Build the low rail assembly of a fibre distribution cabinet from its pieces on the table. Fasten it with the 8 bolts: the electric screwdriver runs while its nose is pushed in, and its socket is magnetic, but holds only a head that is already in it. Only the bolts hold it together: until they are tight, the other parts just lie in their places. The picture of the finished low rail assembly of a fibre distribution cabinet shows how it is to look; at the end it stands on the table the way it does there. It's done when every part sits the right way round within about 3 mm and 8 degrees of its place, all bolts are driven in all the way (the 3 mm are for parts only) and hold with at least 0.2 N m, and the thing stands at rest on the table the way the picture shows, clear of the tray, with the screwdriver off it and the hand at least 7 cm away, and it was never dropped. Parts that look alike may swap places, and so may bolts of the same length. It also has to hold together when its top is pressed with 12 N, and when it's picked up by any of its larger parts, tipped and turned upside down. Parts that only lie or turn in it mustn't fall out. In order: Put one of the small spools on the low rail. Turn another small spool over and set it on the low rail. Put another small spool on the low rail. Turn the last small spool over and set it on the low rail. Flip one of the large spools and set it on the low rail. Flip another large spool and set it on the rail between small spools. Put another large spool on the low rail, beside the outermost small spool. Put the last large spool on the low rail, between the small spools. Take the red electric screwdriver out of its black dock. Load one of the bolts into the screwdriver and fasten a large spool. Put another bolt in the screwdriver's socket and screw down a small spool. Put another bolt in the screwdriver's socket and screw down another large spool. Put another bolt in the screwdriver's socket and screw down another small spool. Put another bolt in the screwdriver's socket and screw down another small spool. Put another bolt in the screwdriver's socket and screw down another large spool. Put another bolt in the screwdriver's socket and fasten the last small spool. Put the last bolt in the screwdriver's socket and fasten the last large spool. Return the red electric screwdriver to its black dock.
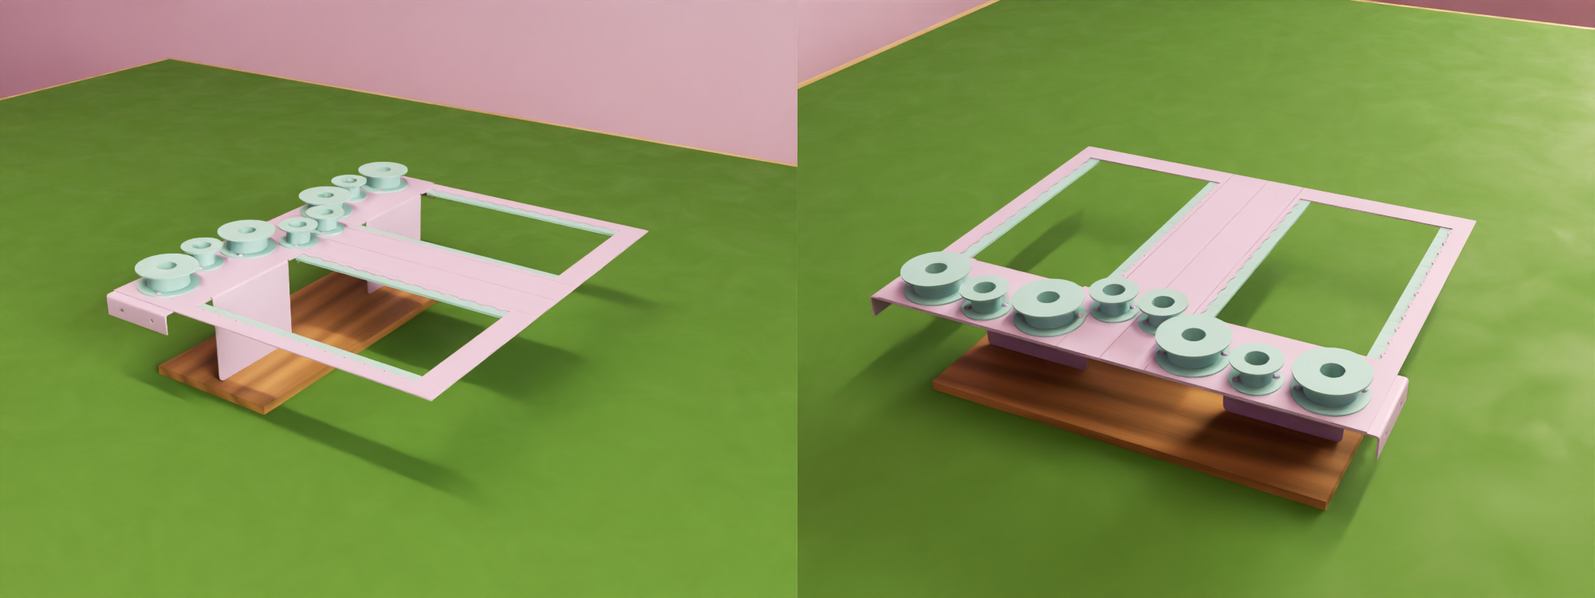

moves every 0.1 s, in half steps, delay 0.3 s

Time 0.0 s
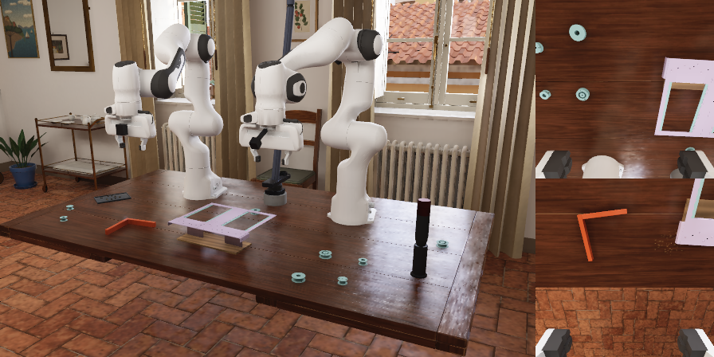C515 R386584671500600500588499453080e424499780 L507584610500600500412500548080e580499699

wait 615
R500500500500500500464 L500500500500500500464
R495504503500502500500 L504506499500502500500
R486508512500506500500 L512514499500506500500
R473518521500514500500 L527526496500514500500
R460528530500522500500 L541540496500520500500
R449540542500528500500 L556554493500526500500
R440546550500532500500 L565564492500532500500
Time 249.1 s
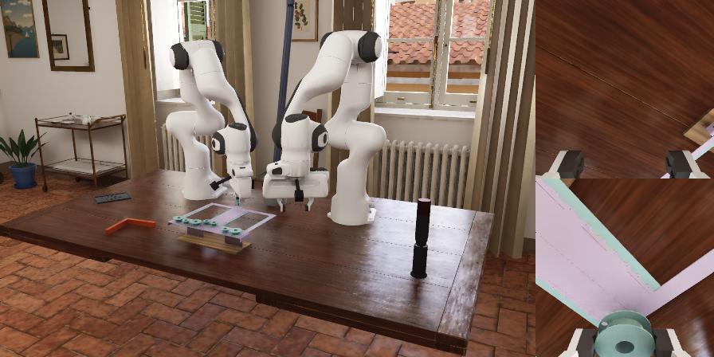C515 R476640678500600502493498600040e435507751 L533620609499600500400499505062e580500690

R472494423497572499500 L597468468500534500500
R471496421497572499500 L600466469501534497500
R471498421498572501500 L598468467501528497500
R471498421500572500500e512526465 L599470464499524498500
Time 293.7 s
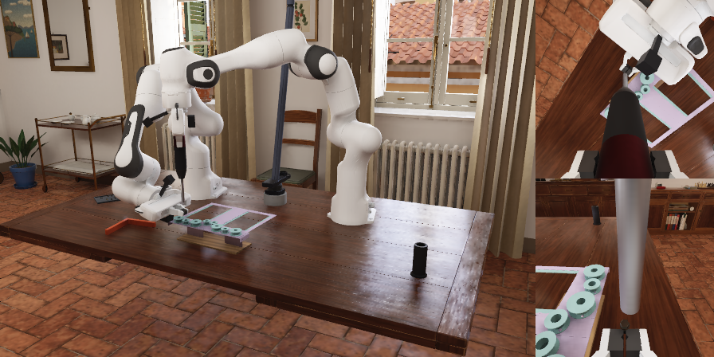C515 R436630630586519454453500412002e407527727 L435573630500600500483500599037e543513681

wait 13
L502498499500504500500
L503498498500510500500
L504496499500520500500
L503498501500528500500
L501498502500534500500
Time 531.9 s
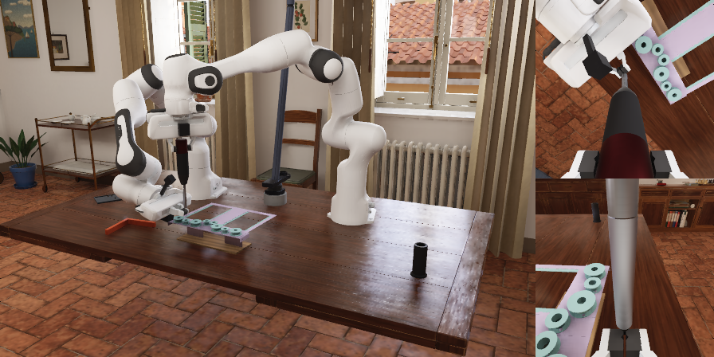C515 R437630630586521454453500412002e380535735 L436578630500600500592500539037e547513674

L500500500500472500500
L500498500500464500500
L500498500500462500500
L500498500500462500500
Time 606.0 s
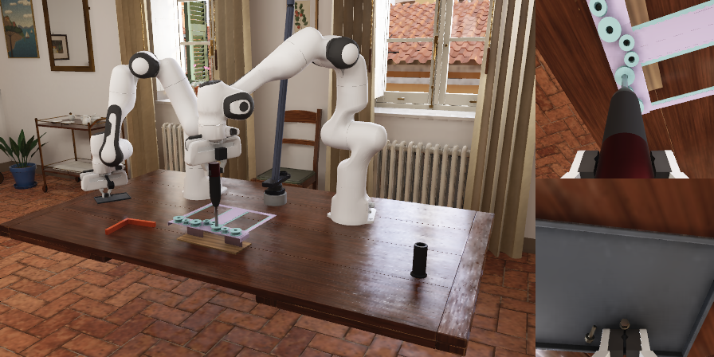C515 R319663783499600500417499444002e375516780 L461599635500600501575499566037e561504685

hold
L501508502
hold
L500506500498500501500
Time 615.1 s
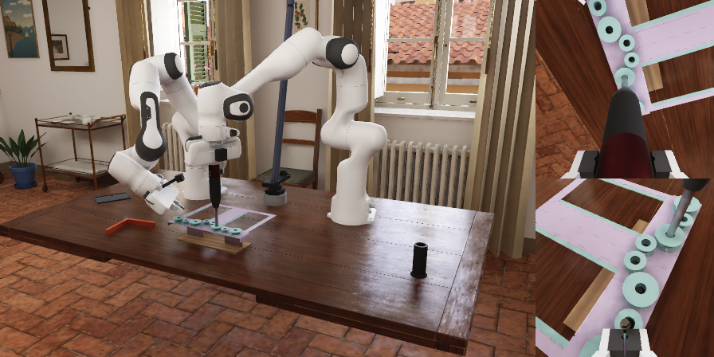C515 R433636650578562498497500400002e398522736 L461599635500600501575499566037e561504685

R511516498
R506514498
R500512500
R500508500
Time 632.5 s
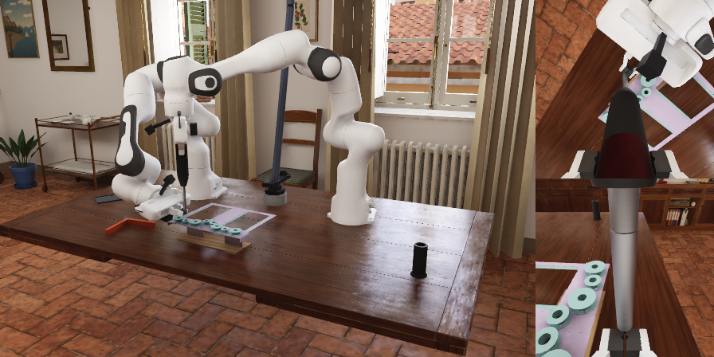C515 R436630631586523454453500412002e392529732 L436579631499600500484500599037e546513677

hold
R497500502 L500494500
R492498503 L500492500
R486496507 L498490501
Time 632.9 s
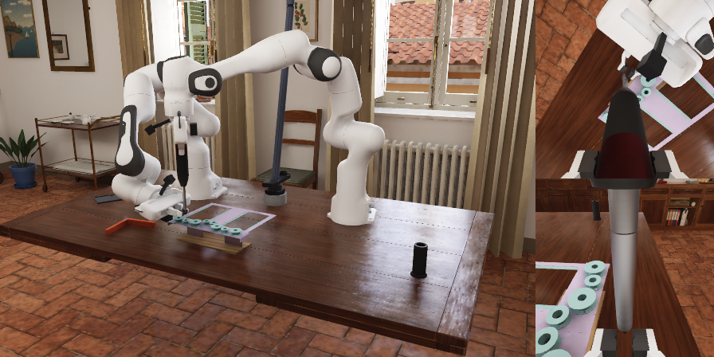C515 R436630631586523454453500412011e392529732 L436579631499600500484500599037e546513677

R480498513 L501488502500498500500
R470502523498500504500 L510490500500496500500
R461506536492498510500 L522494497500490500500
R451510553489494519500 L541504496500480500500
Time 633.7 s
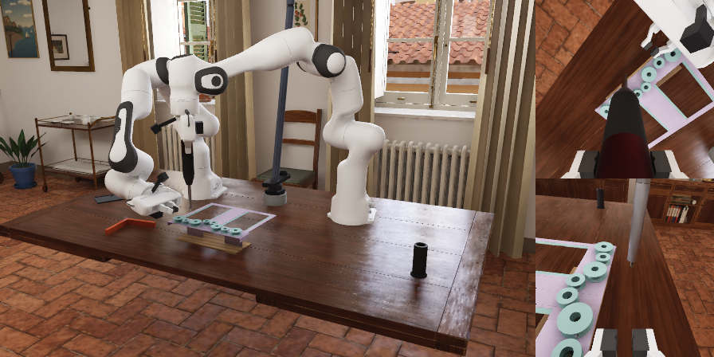C515 R423632643584530455457487411011e391523739 L444579631499600500470500596037e552509680

R441514591481482537500 L577530496502482499500
R440516589484482537500 L563528496502490499500
R436514587484480537503 L544524497
R436514587483478536500 L523516501
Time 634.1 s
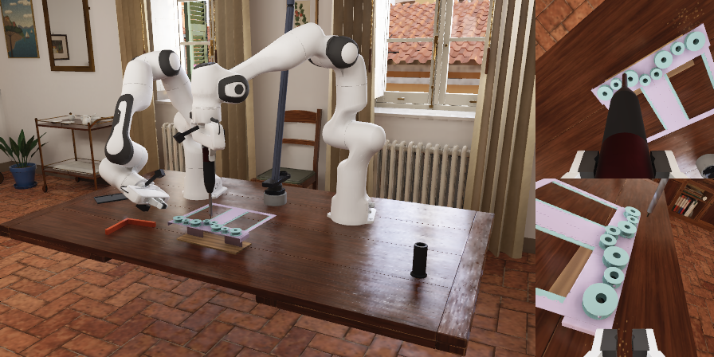C515 R410635662579545457473464411011e394515748 L461587630499600499452500588037e562503687

R433514587485478535496 L510512500
R433514587486476536500 L503504498
R433514587486474536500 L502502499
R433516587488474535500
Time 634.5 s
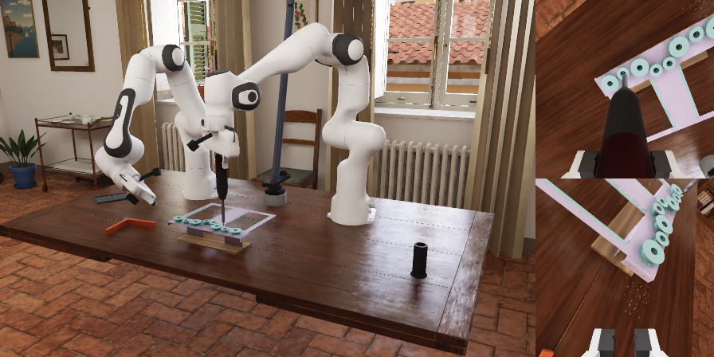C515 R394638683570561462501447415014e398510757 L468591630500600500451500587037e565502689

R431514588489474534500 L500498500
R434512591491472533500
R435512593491470533500
R435516590492470532500
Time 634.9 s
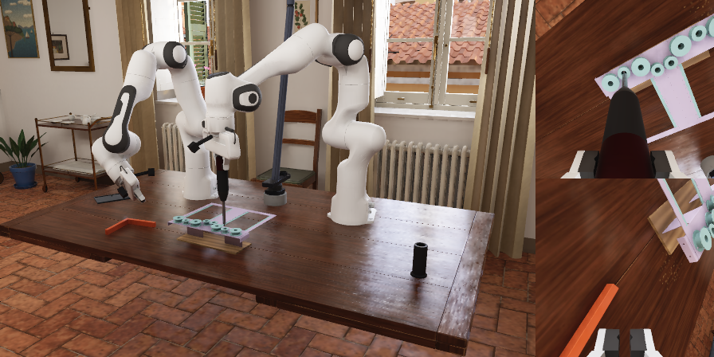C515 R382641699560573467527442423007e400506763 L468592630500600500451500587037e565502689

R437520589494468531500
R438522590494468531500
R440520589494468531500
R441520588497466531500
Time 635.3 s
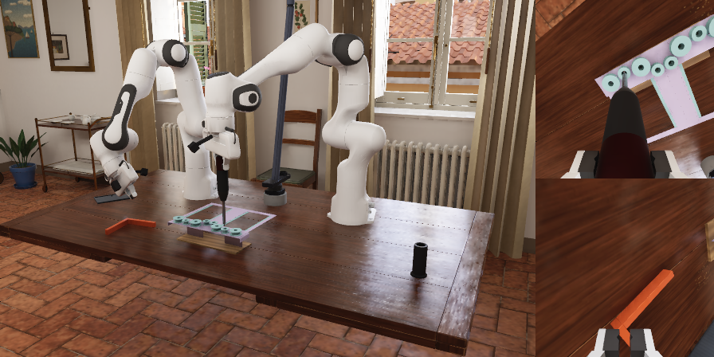C515 R367645721548584475560448439007e401505769 L468592630500600500451500587037e565502689

R441518588499466530500
R440518589500464529500
R438516590502464528500
R441518591502464528500
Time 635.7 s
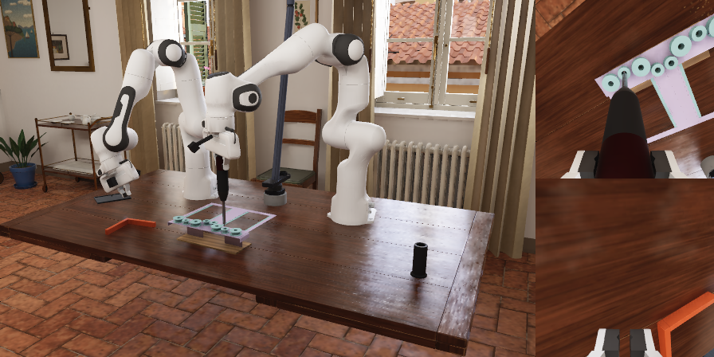C515 R356648738536591481580460456007e399504772 L468592630500600500451500587037e565502689

R441518591504464527500
R440518594505464525500
R439518595507464524500
R441518591507464524500
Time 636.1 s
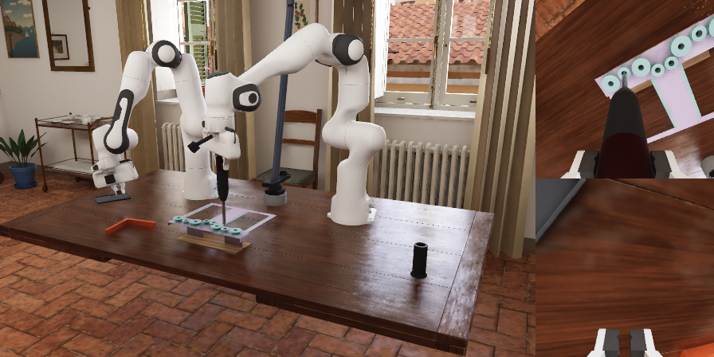C515 R343652757521597489595477480007e395506775 L468592630500600500451500587037e565502689

R446520580507466522500
R453524563507474517500
R464526546506482513500
R477524527506490508500
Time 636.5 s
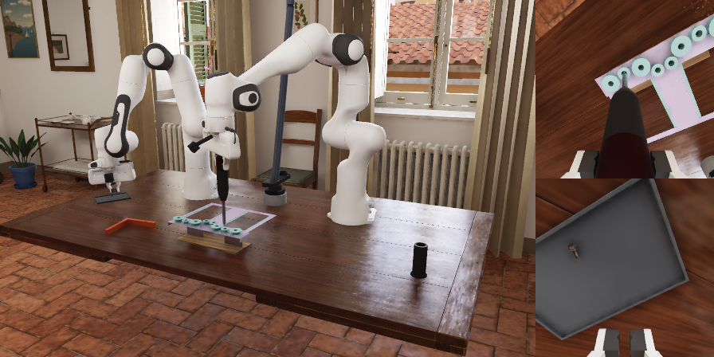C515 R330656778505600497599495509007e387509779 L468592630500600500451500587037e565502689

R487518513503496505500
R495512503
R498508501
hold
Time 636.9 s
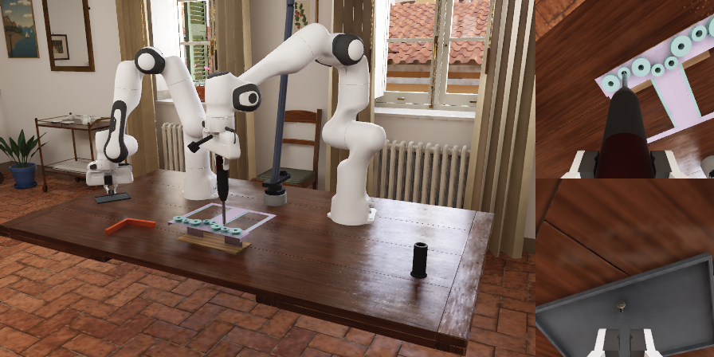C515 R326660783501600500599499515007e381513780 L468592630500600500451500587037e565502689

hold
hold
hold
hold
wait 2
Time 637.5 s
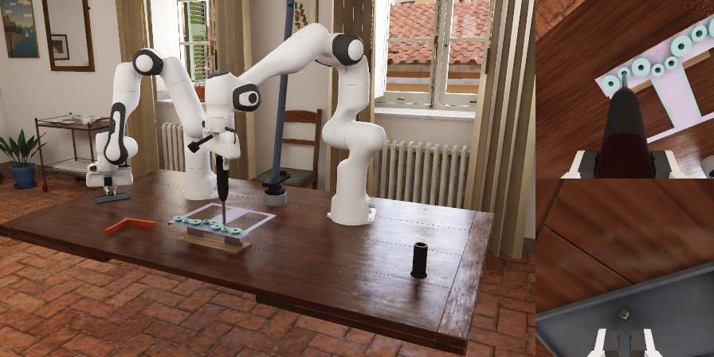C515 R325661783501600500599499515007e379513780 L468592630500600500451500587037e565502689

hold
hold
hold
hold
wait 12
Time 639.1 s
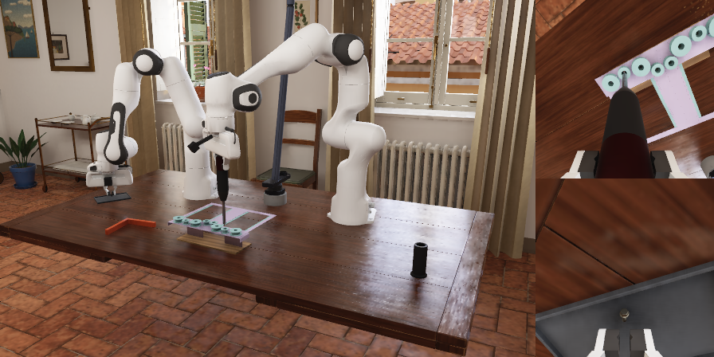C515 R325661783501600500599499515007e379513780 L468592630500600500451500587037e565502689

hold
hold
hold
hold
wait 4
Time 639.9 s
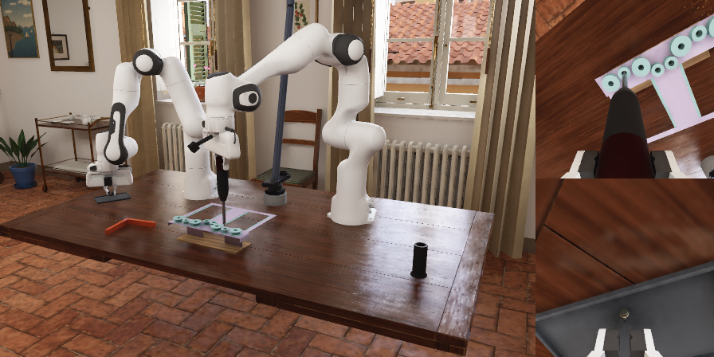C515 R325661783501600500599499515007e379513780 L468592630500600500451500587037e565502689

hold
hold
hold
hold
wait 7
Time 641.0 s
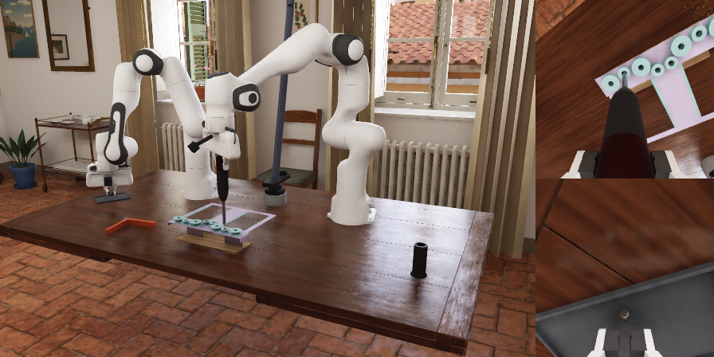C515 R325661783501600500599499515007e379513780 L468592630500600500451500587037e565502689

hold
hold
hold
hold
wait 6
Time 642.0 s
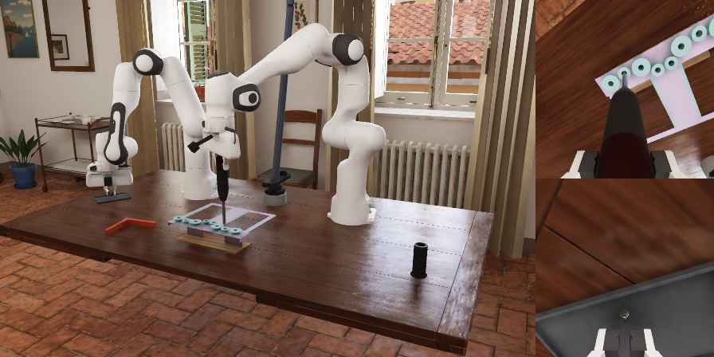C515 R325661783501600500599499515007e379513780 L468592630500600500451500587037e565502689

hold
hold
hold
hold
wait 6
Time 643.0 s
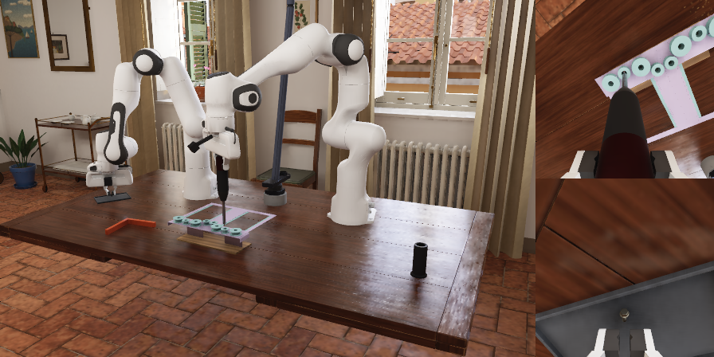C515 R325661783501600500599499515007e379513780 L468592630500600500451500587037e565502689

hold
hold
hold
hold
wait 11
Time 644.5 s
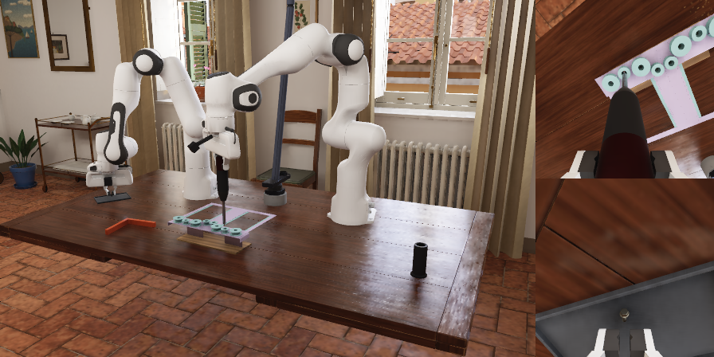C515 R325661783501600500599499515007e379513780 L468592630500600500451500587037e565502689

hold
hold
hold
hold
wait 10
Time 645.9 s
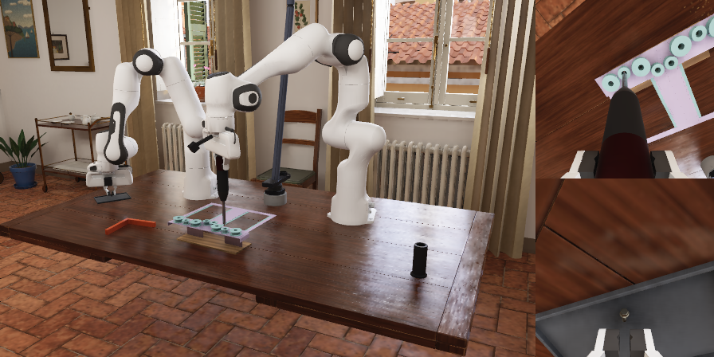C515 R325661783501600500599499515007e379513780 L468592630500600500451500587037e565502689

hold
hold
hold
hold
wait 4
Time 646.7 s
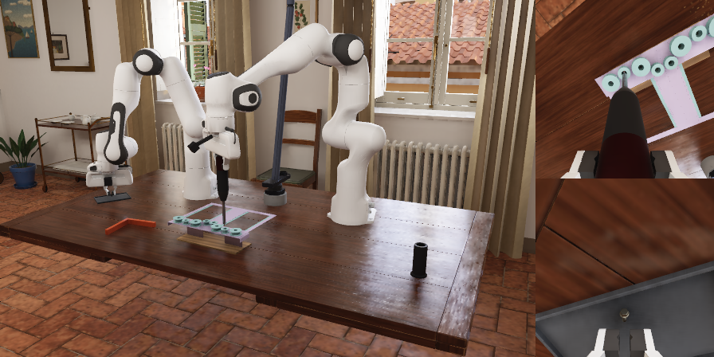C515 R325661783501600500599499515007e379513780 L468592630500600500451500587037e565502689

hold
hold
hold
hold
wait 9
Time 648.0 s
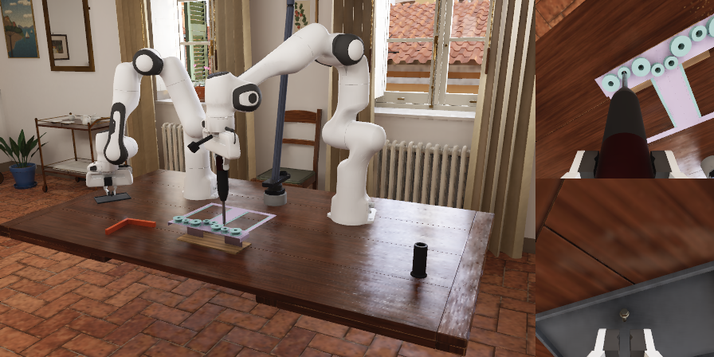C515 R325661783501600500599499515007e379513780 L468592630500600500451500587037e565502689

hold
hold
hold
hold
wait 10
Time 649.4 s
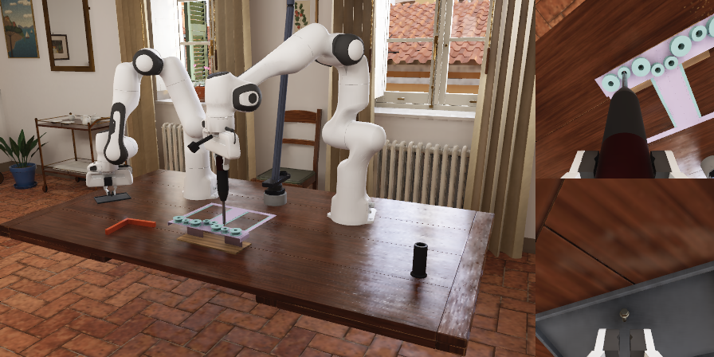C515 R325661783501600500599499515007e379513780 L468592630500600500451500587037e565502689

hold
L500498500
R499500503 L500500500
L502502499
R498502501 L502506499
R500506500 L502508499
R500510500 L501510502
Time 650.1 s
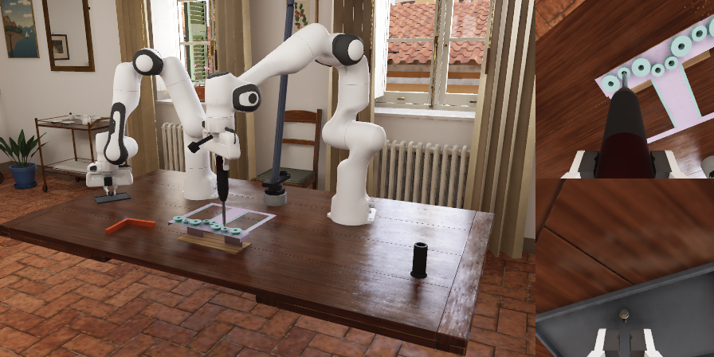C515 R325661783501600500599499515007e379513780 L468592629500600500451500587037e565502689

R500510500 L500510500
R500508500 L500512500
R500504500 L500510500
L500506500
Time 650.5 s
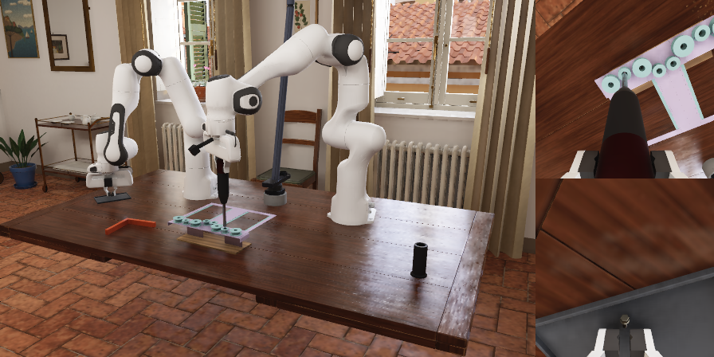C515 R325663783501600500599499515007e378514780 L468595629500600500451500587037e564503688

L500502500
hold
hold
hold
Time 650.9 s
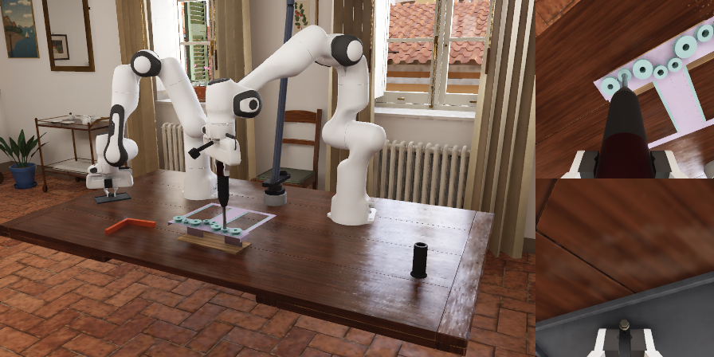C515 R325663783501600500599499515007e377515780 L468597629500600500451500587037e564503688

hold
L500498500
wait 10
R500500500500500500492
L500500500
L500502500
L500504500
L500504500
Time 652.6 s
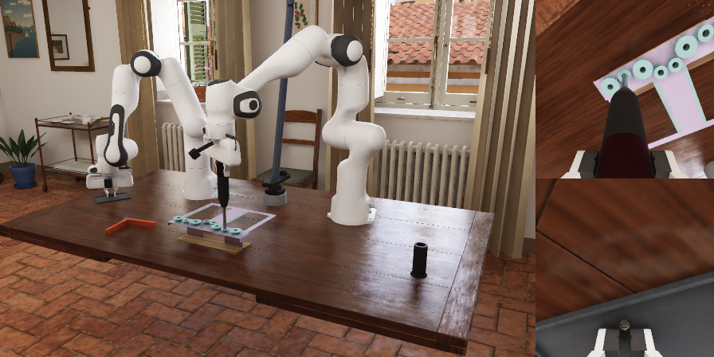C515 R325663783501600500599499515002e377515780 L468597629500600500451500587037e564503688

hold
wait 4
L500500500
hold
hold
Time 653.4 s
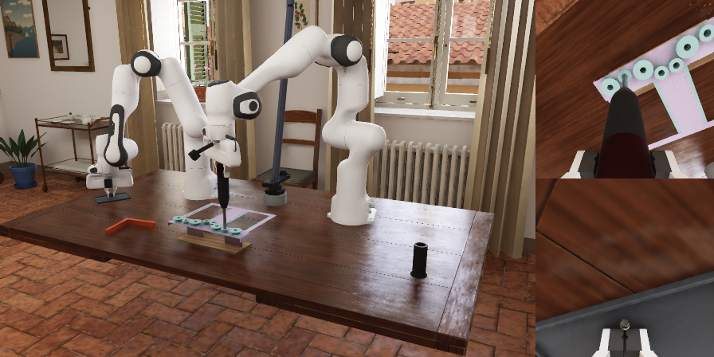C515 R325663783501600500599499515002e377515780 L468598629500600500451500587037e563503687

hold
hold
Re498500518
hold
hold
R500500500 L500500500
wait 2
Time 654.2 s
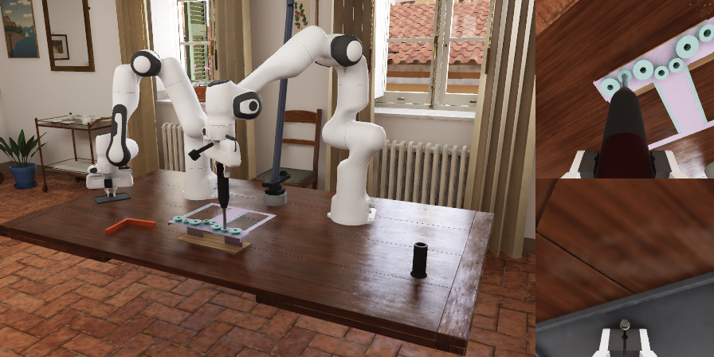C515 R325663783501600501599499515002e377515782 L468598629500600500451500587037e563503687

hold
hold
hold
hold
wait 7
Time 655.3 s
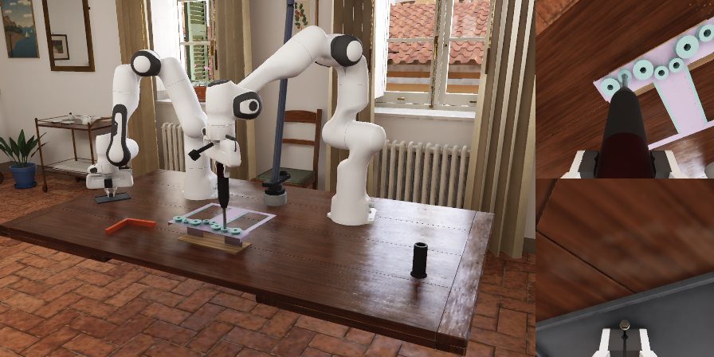C515 R325663783501600500599499515002e377515782 L468598629500600500451500587037e563503687

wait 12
R500498500
R500496500 L500502500
R500492500 L500506500
R501488497 L500508500
R506480491502502499500 L500508500
R512472482502502496500 L500508500
R522468465505506494500
